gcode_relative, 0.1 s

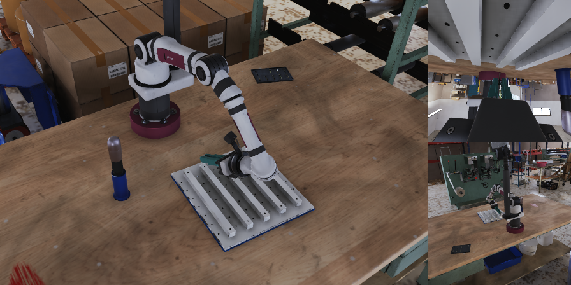R 302 4 67, -87 -13 -48, 13 -99 3, 6. Camera 1101 -553 968, -61 45 -65, 57 82 3

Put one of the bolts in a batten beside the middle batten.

G91 G1 X-0.7 Y-0.2 Z-2.0 A0.0 B0.0 C0.0 S0.2
